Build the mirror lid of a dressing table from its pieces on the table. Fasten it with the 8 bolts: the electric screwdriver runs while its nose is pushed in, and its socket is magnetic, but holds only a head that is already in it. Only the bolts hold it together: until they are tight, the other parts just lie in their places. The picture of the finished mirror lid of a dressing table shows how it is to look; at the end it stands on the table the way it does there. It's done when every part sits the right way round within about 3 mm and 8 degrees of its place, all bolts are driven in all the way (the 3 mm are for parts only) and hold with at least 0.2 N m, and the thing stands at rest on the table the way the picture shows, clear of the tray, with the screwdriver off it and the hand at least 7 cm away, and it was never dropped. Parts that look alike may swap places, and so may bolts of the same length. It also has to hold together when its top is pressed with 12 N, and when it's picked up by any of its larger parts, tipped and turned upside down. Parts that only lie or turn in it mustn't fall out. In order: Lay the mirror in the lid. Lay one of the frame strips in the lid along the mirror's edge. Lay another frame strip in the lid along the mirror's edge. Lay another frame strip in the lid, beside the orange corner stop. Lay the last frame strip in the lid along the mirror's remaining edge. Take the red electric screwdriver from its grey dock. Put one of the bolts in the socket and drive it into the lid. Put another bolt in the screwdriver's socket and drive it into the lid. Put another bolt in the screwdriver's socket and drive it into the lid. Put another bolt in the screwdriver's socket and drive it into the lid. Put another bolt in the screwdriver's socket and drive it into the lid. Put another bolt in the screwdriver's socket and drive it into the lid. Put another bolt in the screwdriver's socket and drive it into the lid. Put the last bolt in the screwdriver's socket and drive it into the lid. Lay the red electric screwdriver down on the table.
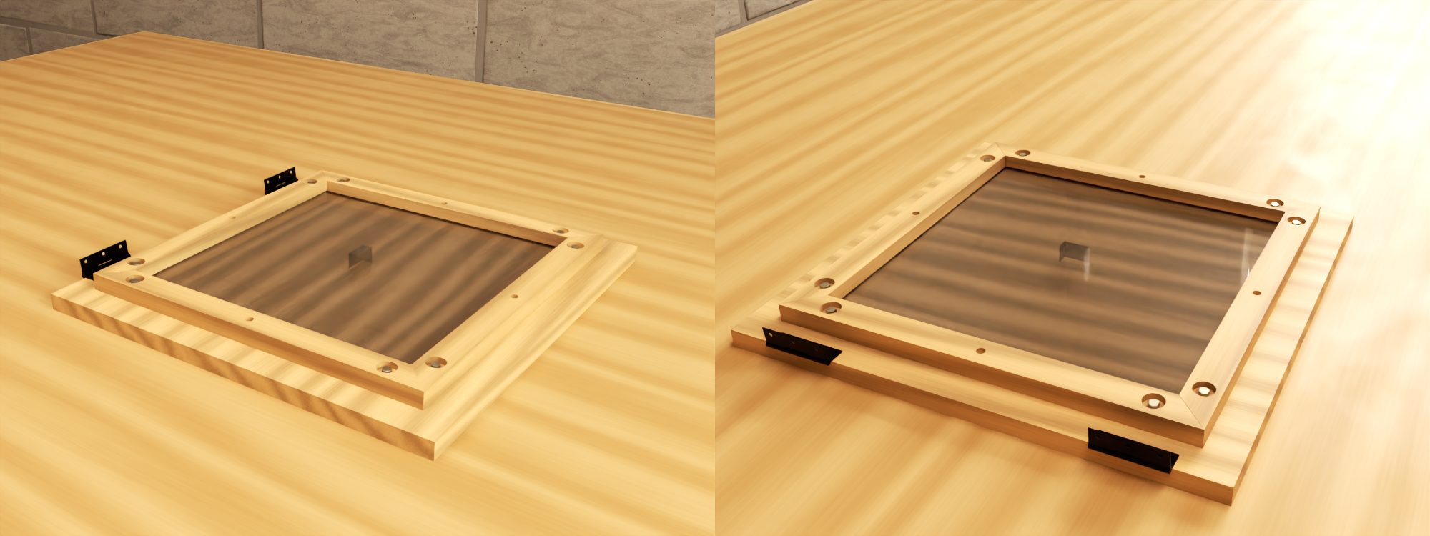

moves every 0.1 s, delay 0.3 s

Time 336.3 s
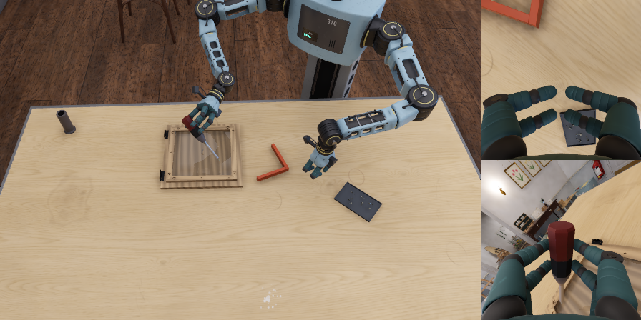C554 R456768475454522414436558549025t519480631i519522630m481521630r481480630e464726591 L565793445503600503578495562010t519513609i519487609m481487609r481513609e642724469

R475486475511495520500 L543509480499506499500
R474487475511495520500 L542510481499506499500
R473486474511496519500 L539508482499505500500
R474488476510496519500 L535507483500504500500i500501499m500501499r500499500e512496506
R478494479509497516500 L528506487500503500500t500499500i500501500m500501500
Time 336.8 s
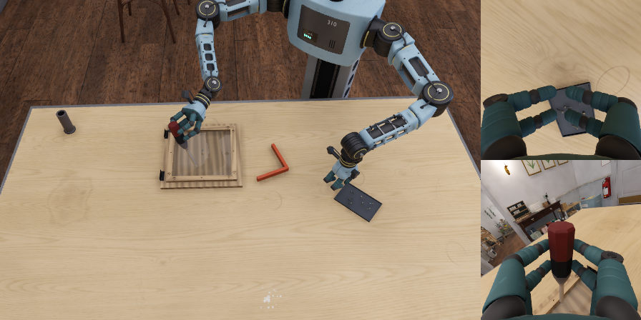C554 R443763464453521414419527552025t519480631i519522630m481521630r481480630e465721581 L584797436503600503584496555010t519513609i519487609m481487609r481513609e654723473

R483502485507497513500 L520505492500503499500
R490512492504498508500 L511503497
R495517497502499504500
R499514500
hold
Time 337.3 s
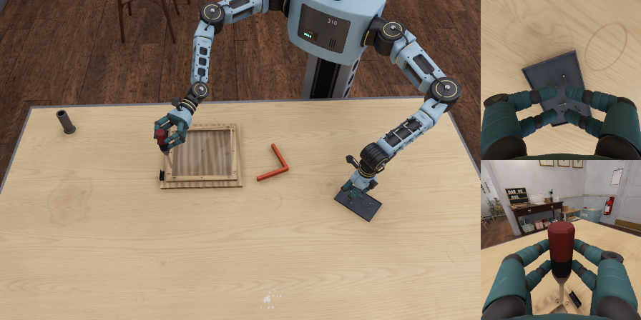C554 R431760454453521414412497548025t519480631i519522630m481521630r481480630e470718570 L598800429504600502587496549008t519512609i519488609m481488609r481512609e660722476

hold
hold
R501499502
hold
hold
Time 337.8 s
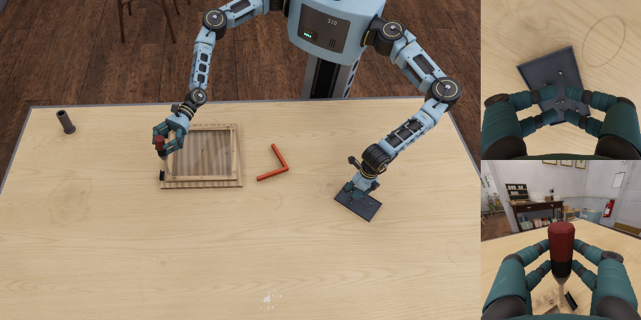C554 R429765453453521414412493547025t519480631i519522630m481521630r481480630e472722568 L599801429504600502587495549008t519512609i519488609m481488609r481512609e660722476

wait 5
R501498502500500501500
hold
hold
hold
hold
R501501502
R501503503
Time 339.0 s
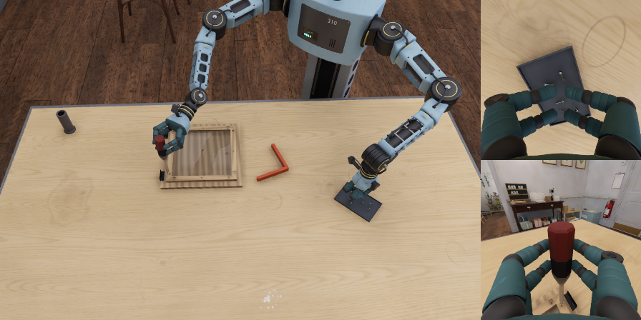C554 R430765453452521415412493547025t519480631i519522630m481521630r481480630e472722568 L599801429504600502587495549008t519512609i519488609m481488609r481512609e660722476

R501506503
R501508503
R501509502
R500508502r500538478
R501510502
R500510502
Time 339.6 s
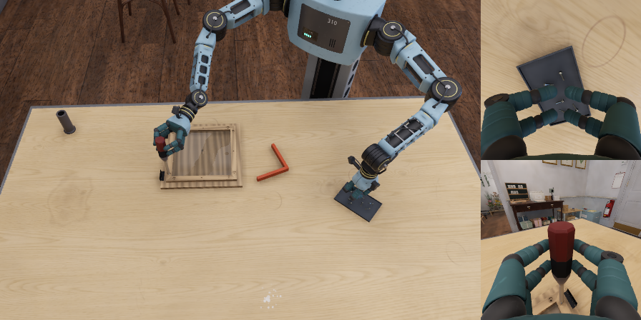C554 R430767453452521414412493547025t519480631i519522630m481521630r481480630e472723568 L599801429504600502587495549008t519512609i519488609m481488609r481512609e660722476

R500508501
hold
R500506501
hold
R500505501501500499500
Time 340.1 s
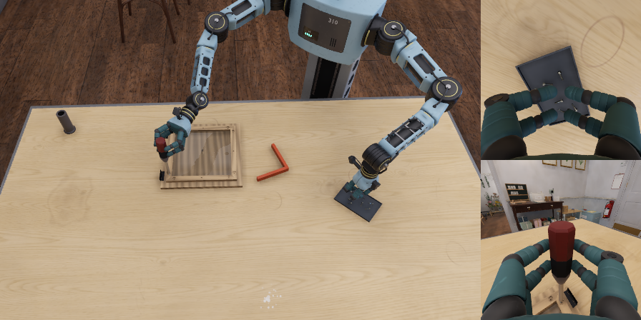C554 R430769453452520414412493547025t519480631i519522630m481521630r481480630e473725567 L600801429504600502587495549008t519512609i519488609m481488609r481512609e660722476

R500505501m500461477
hold
hold
hold
hold
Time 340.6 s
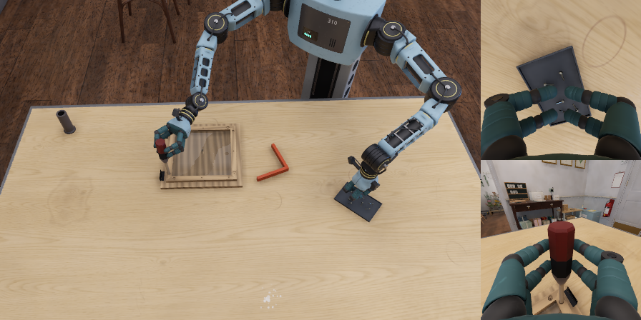C554 R429770453452521415412493548025t519480631i519522630m481521630r481480630e473725567 L599801429504600502587495549008t519512609i519488609m481488609r481512609e660722476

hold
Re501506500
R501501501
R501503502
R500503502
R500503502
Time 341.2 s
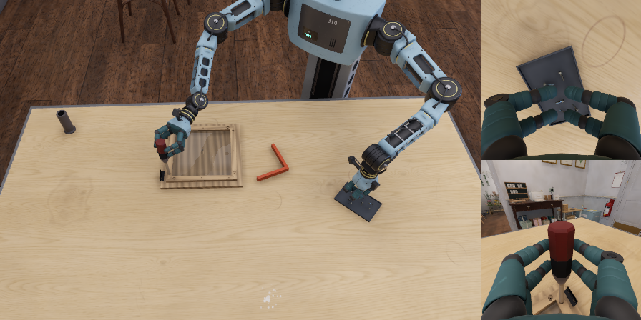C554 R430770453452521415412493547025t519480631i519522630m481521630r481480630e473726567 L599801429504600502587495549008t519512609i519488609m481488609r481512609e660722476

R500503501
R500504501
hold
hold
R501504501
